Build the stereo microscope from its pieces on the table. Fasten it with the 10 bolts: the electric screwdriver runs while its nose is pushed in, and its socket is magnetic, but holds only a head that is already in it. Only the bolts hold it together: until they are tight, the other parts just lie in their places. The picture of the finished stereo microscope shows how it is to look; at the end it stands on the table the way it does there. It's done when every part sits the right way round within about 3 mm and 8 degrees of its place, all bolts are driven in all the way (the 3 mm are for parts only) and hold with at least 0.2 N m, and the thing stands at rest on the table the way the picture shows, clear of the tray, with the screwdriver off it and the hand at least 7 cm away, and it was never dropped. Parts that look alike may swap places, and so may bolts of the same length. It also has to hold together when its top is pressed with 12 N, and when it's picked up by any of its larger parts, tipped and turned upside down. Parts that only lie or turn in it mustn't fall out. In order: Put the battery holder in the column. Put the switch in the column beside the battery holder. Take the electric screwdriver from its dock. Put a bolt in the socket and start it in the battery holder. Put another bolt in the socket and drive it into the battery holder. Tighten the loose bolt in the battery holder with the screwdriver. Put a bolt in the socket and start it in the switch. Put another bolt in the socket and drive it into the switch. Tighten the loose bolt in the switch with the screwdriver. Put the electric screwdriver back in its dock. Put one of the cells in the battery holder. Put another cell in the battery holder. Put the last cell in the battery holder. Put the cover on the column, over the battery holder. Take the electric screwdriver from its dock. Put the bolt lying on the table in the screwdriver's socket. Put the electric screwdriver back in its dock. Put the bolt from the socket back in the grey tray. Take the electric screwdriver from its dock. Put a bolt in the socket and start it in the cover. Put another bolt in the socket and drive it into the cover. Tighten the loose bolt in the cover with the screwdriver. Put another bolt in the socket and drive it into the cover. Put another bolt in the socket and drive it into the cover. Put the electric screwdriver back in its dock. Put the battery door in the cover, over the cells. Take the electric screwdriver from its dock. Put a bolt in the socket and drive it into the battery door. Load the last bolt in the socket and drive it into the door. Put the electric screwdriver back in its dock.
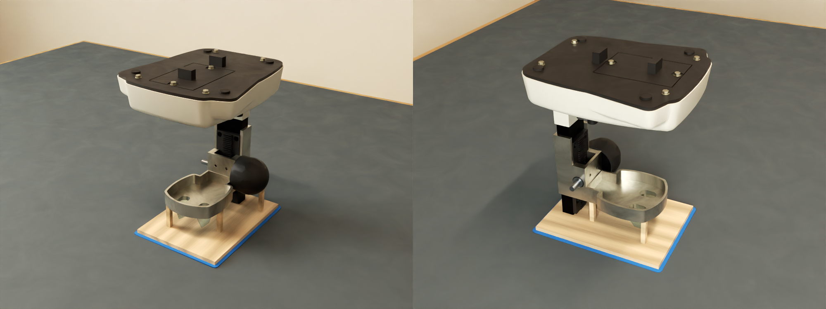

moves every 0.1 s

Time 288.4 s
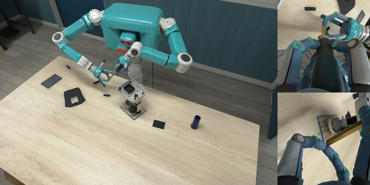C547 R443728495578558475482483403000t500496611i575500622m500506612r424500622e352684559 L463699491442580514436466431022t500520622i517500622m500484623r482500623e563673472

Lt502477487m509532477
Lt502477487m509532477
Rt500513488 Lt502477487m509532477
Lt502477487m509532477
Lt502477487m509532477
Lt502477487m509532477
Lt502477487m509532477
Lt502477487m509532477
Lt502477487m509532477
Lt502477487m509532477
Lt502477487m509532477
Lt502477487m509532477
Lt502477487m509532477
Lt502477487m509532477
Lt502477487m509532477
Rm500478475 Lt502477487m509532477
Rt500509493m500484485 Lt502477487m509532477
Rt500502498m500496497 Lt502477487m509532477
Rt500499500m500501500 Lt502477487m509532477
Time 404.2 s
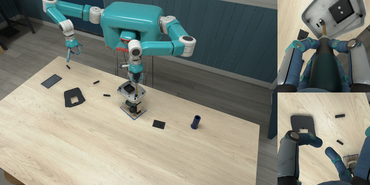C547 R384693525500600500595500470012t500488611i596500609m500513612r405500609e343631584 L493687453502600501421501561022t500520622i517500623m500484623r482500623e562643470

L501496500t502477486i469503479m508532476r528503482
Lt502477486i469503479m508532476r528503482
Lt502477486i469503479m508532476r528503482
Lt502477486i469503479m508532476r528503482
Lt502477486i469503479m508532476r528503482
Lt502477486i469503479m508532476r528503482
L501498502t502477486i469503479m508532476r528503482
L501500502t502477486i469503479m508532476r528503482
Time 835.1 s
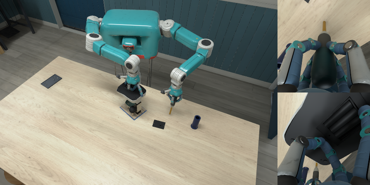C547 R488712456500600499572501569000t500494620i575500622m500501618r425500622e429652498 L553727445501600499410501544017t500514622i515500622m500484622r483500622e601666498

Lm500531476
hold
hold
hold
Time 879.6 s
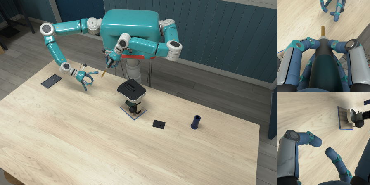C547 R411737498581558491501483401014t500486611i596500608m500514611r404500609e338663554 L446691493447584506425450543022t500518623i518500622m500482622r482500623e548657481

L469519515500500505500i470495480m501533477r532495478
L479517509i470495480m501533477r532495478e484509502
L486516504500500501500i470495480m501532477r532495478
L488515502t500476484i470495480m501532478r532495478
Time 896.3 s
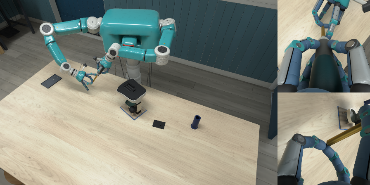C547 R411737499581557491501483401000t500496612i576500622m500506612r415500618e338663553 L430707497444582506427447543022t500518622i517500622m500482622r482500623e532667483

L501496501i470492480m503533477r530490480
L501496501i470492480m503533477r530490480
L501495501i470492480m503532478r530490480
L502493501i470492480m503532478r530490480
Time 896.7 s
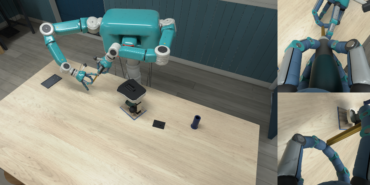C547 R411737499581557491501483401000t500496612i576500622m500506612r415500618e338663553 L431707497444583506427447542022t500518622i517500622m500482622r482500623e532667483

L503492501i470492480m503532478r530490480
L503492502i470492480m503533477r530490480
L504493501i470492480m503533477r530490480
L503493501i470492480m503533477r530490480
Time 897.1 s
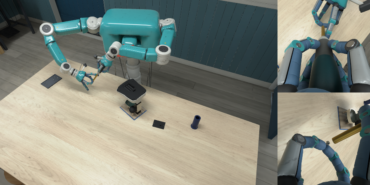C547 R411737499581557491501483401000t500496612i576500622m500506612r415500618e338663553 L431705497443582506427447543022t500518622i517500622m500482622r482500623e534665483

Li470492480m503533477r530490480
L501497501i470492480m503533477r530490480
Li470492480m503532478r530490480
Li470492480m503532478r530490480
Li470492480m503533477r530490480
Li470492480m503533477r530490480
Li470492480m503533477r530490480
Li470492480m503532478r530490480
Li470492480m503532478r530490480
Li470492480m503533477r530490480
Li470492480m503533477r530490480
Li470492480m503533477r530490480
Li470492480m503532478r530490480
Li470492480m503532478r530490480
Li470492480m503533477r530490480
Li470492480m503533477r530490480
Li470492480m503533477r530490480
Li470492480m503532478r530490480
Rm500482483 Li470492480m503532478r530490480
Li470492480m503533477r530490480
Li470492480m503533477r530490480
Li470492480m503533477r530490480
Li470492480m503532478r530490480
Li470492480m503532478r530490480
Li470492480m503533477r530490480
Li470492480m503533477r530490480
Li470492480m503533477r530490480
Li470492480m503532478r530490480
Lt501478486i470492480m503532478r530490480
Lt501478486i470492480m503533477r530490480
Lt501478486i470492480m503533477r530490480
Lt501478486i470492480m503533477r530490480
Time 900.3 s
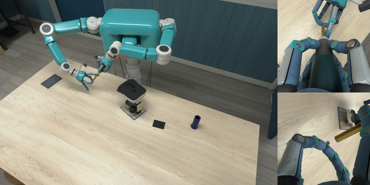C547 R411737499581557491501483401000t500496612i576500622m500506612r415500618e338663553 L432704497443582506427447543022t500518622i517500622m500482622r482500623e534665482

L502494501t501478486i470492480m503532478r530490480
L506489500t501478486i470492480m503532478r530490480
R497496502 L513482498500500499500t501478486i470492480m503533477r530490480
R492493503 L521477496t501478486i470492480m503533477r530490480
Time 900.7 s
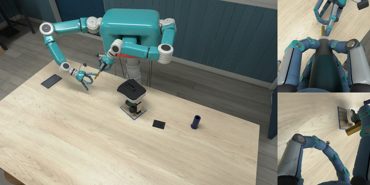C547 R410737499581558491501483401000t500496612i576500622m500506612r415500618e338663554 L436699496444583506426447542022t500518622i517500622m500482622r482500623e536663482

R482492505500500502500 L530474491500500498500t501478486i470492480m503533477r529490480
R472494508501500505500 L538473484499500496500t501478486i470492480m503532478r529490480
R462499512501500508500 L542472480499500495500t501478486i470492480m503532478r529490480
R456504515501500511500 L543472479500500495500t501478486i470492480m503532478r529490480
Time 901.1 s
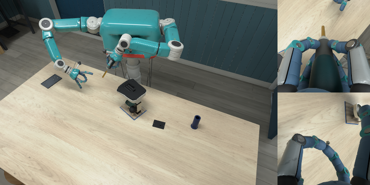C547 R399736502577563491502484401000t500496612i576500622m500506612r415500618e337657560 L450690490448585505424451543022t500518622i517500622m500482622r482500623e549657481

R454507517502500513500 L542471478500500495500t501478486i470492480m503533477r529490480
R454508518502500514500 L542470477500500495500t501478486i470492480m503533477r529490480
R454509518502500514500 L542472476500500495500t501478486i470492480m503532478r529490481
R455510519502500514500 L543476476499500495500t501478486i470492480m503532478r529490481
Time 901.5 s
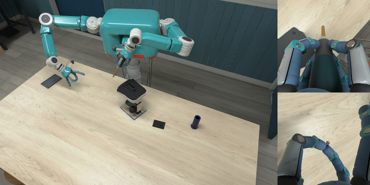C547 R376741510561579493505488401000t500496612i576500622m500506612r415500618e336652567 L471677479455589505420457543022t500518622i517500622m500482622r482500623e563650482

R454510519502499514500 L546483476499500494500t501478486i470492480m503532478r529490481
R452510518501499514500 L548489476500500494500t501478486i470492480m503533477r529490480
R452509517501500514500 L549494476500500494500t501478486i470492480m503533477r529490481
R455507517502500514500 L549496477499500494500t501478486i470492480m503532478r529490481
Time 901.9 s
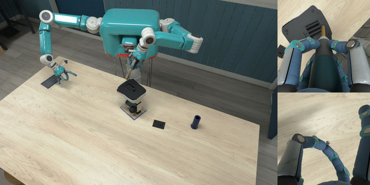C547 R355746517544590495508491401000t500496612i576500622m500506612r415500618e336649573 L492674468463593505417464543022t500518622i517500622m500483622r482500623e576648486

R455508517502500515500 L549495477499500494500t501478486i470492480m503532478r529490481
R454509518502500514500 L548493477500500495500t501478486i470492480m503532478r529490481
R453509518501500514500 L548495476500500494500t501478486i470492479m503533477r529490480
R454507517501500514500 L548499476499500494500t501478486i470492480m503533477r529490481
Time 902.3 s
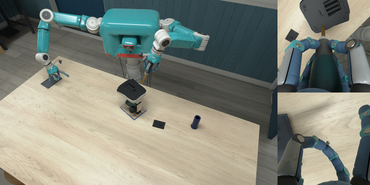C547 R337750524526596497509495401000t500496612i576500622m500506612r415500618e337648576 L511673459469595504415470543022t500518622i517500622m500482622r482500623e587648490

R454507517502500514500 L548504476499500494500t501478486i470492480m503532478r529490481
R455508517502500514500 L547508477500500494500t501478486i470492480m503532478r529490481
R459510515501500513500 L545512477500500494500t501478486i470492480m503532478r529490481
R465511511501500511500 L544513478499500495500t501478486i470492480m503533477r529490481
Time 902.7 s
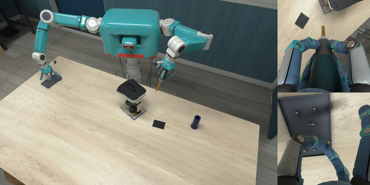C547 R315755531505600500510499400000t500496612i576500622m500506612r415500618e336649576 L534678447478598504413479544022t500518622i517500622m500482622r482500623e593649494

R477511507501500507500 L544513478499500495500t501478486i470492480m503533477r529490481
R489509503 L545512477499500494500t501478486i470492480m503533477r529490481
R496505502500500501500 L545514476499500494500t501478486i470492480m503532478r529490481
L547515476499500494500t501478486i470492480m503532478r529490481
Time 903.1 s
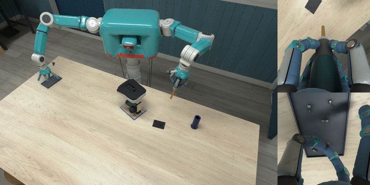C547 R310759532500600500510500400000t500496612i576500622m500506612r415500618e336652574 L551684438485599503411485544022t500518622i517500622m500483622r482500623e597651496

L548513477499500495500t501478486i470492480m503532478r529490481
L548511477499500495500t501478486i470492480m503533477r529490481
L547512476499500494500t501478486i470492480m503533477r529490481
L546514476499500494500t501478486i470492480m503532478r529490481
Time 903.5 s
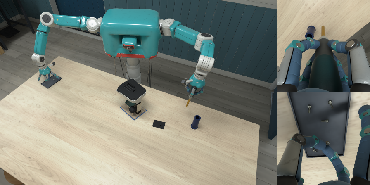C547 R310759532500600500510500400000t500496612i576500622m500506612r415500618e336652574 L575692427494600503410493544022t500518622i517500622m500483622r482500623e596653495

L542515478499500495500t501478486i470492480m503532478r529490481
L537516480499500495500t501478486i470492480m503532478r529490481
L523515486t501478486i470492480m503533477r529490481
L509513493t501478486i470492480m503533477r529490481
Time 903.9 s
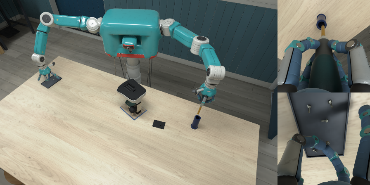C547 R310759532500600500510500400000t500496612i576500622m500506612r415500618e336652574 L588699420499600503410498544022t500518622i517500622m500483622r482500623e589655490

L502507498500500499500t501478486i470492479m503533477r529490481
Lt501478486i470492480m503532478r529490481
L499497501t501478486i470492480m503532478r529490481
Lt501478486i470492479m503533477r529490481
